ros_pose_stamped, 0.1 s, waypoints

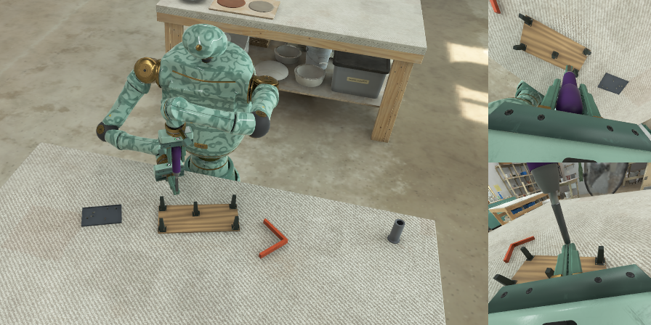R 498 0 132, 80 55 -23, 57 -82 0, 1. L 508 7 298, 1 0 -100, 51 -86 0, 35. Base. Camera 1794 445 1441, -76 -12 -65, -21 98 7
right_pose: {position: {x: 0.4978, y: 0.0003, z: 0.1323}, orientation: {x: -0.750, y: -0.232, z: -0.591, w: 0.185}}
right_gripper: {position: 0.0008}
left_pose: {position: {x: 0.5081, y: 0.0075, z: 0.2982}, orientation: {x: -0.964, y: -0.266, z: -0.005, w: 0.001}}
left_gripper: {position: 0.0350}
base: {forward: 0.0000, left: 0.0000, turn_left: 0.000}

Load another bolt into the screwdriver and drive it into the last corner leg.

right_pose: {position: {x: 0.4978, y: 0.0002, z: 0.1324}, orientation: {x: -0.750, y: -0.232, z: -0.591, w: 0.185}}
right_gripper: {position: 0.0000}
left_pose: {position: {x: 0.5082, y: 0.0069, z: 0.2997}, orientation: {x: -0.966, y: -0.258, z: -0.004, w: 0.000}}
left_gripper: {position: 0.0250}
base: {forward: 0.0002, left: -0.0006, turn_left: 0.000}
